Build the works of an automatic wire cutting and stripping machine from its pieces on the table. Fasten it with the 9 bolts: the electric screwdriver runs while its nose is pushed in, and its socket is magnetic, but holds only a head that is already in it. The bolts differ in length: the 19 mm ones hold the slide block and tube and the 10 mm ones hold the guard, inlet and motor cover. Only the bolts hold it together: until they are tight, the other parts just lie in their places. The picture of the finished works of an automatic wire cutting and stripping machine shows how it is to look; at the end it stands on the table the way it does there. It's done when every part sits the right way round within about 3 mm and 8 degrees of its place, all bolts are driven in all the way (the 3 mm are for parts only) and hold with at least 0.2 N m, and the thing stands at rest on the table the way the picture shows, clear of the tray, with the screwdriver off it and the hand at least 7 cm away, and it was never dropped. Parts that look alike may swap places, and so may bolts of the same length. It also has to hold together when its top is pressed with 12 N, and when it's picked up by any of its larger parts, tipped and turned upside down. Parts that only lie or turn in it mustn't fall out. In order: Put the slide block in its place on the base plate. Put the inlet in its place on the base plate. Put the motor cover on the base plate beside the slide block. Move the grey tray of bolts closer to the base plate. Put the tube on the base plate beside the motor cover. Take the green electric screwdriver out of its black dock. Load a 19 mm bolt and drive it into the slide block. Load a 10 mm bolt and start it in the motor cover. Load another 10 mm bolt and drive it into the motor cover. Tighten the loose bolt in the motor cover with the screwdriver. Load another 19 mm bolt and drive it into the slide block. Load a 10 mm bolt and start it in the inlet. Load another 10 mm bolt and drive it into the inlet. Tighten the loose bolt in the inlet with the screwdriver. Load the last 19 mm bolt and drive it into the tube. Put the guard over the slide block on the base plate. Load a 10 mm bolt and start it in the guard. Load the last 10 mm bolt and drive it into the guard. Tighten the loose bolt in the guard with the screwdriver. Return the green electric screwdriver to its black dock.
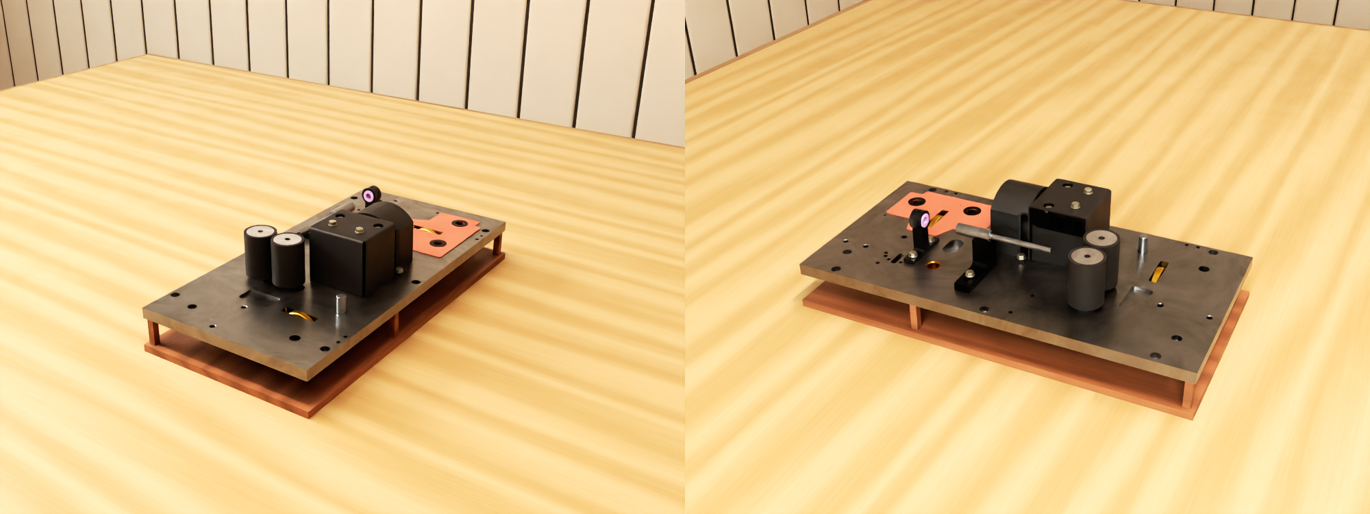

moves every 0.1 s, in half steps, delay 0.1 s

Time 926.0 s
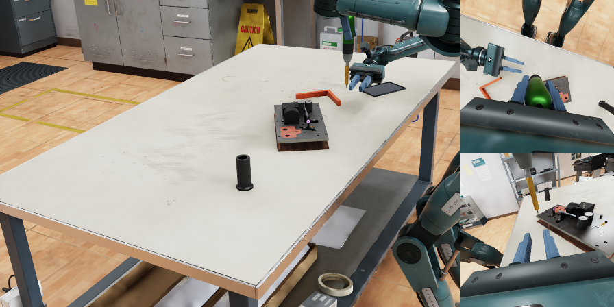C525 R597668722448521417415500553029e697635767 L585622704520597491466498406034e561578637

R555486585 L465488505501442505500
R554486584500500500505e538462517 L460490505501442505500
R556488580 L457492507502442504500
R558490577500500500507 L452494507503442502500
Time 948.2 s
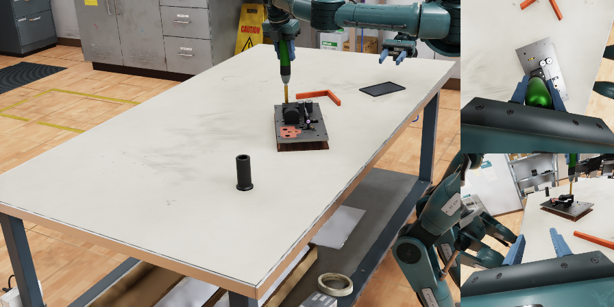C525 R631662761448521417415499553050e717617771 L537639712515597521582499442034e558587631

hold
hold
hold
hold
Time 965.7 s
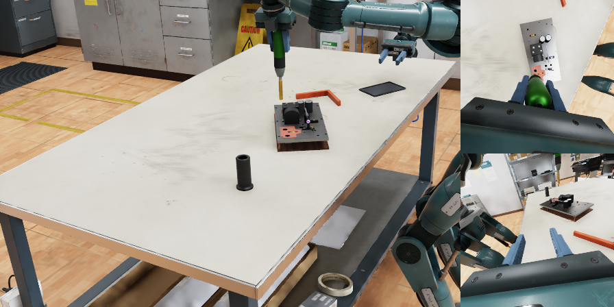C525 R630662761448521417415499553050e717617772 L528624679512597523591499458034e554580597

L457494402499486502500
L460496401499488502500e515500430
L461500399500488500500
L460504401500486500500
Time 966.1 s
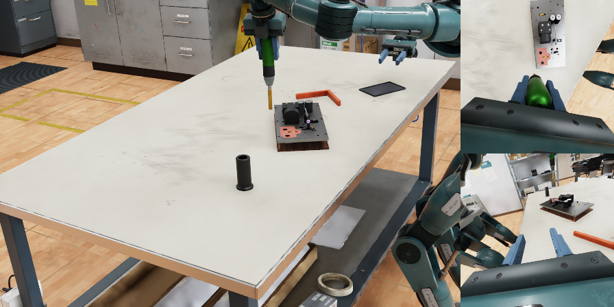C525 R630662761448521417415499553050e717617772 L519623658509597524595499467034e557581582

L458502404500486500500
L459500407500486500500
L458502404500486500500
L457508402500486500500
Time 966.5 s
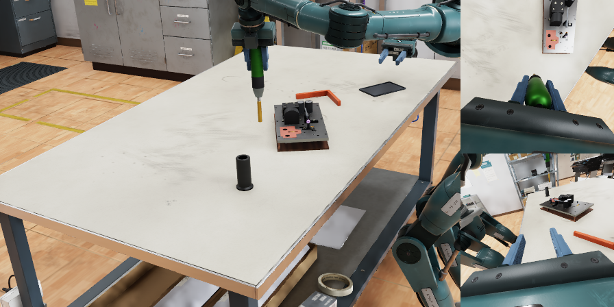C525 R630662761448521417415499553050e717617771 L509625634506597525598499479034e561583571

L454514402500486500500
L454518407500486500500
L463518428500488500500e507500488
L476516454500492500500
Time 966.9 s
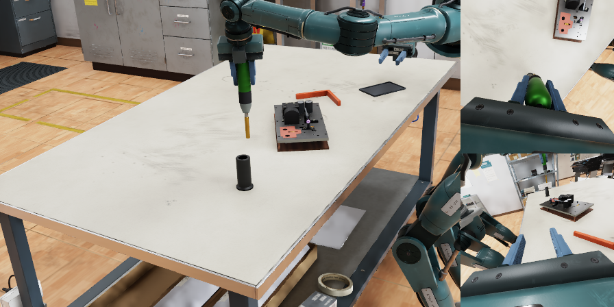C525 R630662761448521417415499553050e717617771 L499629615504596526599499489034e564585567

L490508478
hold
hold
hold
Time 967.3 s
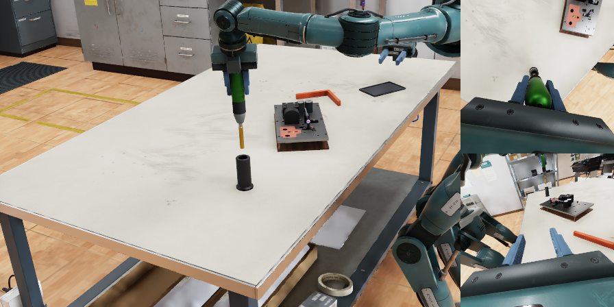C525 R630662761448521417415499553050e717617771 L498630612503596526600499490034e564585566

hold
hold
hold
hold
hold
L500498500
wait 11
L500498500
L500510500
L502524501
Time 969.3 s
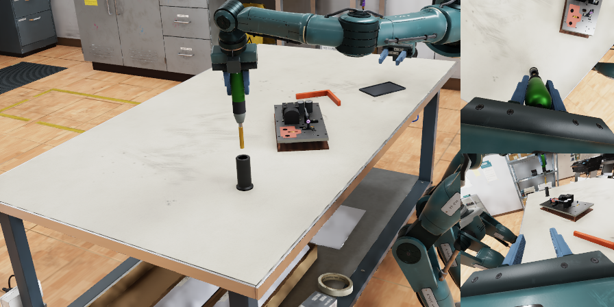C525 R630662761448521417415499553050e717617771 L498631612503596526600499490034e564585566

L502528501
L501526498
L501524498
L501524498
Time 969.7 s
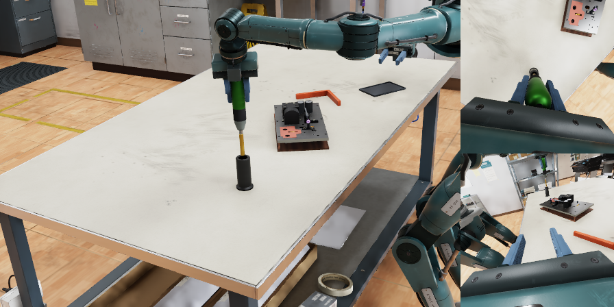C525 R630662761448521417415499553050e717617771 L498637612503596526600499490034e564587566

L501530498
L501540498
L502550501
L500554504
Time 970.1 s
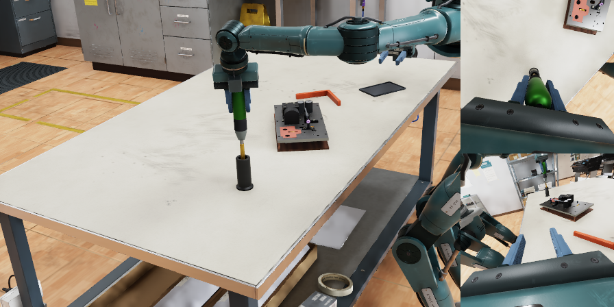C525 R630662761448521417415499553050e717617771 L498645612503596526600499490034e564590565

L501548503
L500538500
L499526497
L498516499
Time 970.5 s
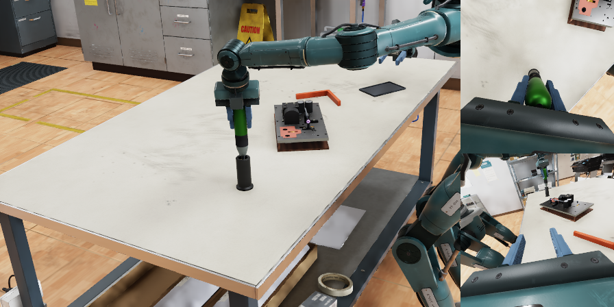C525 R630662761448521417415499553050e717617771 L498656612503596526600499490034e564593566

L500512500
L499510502
L500506500
hold
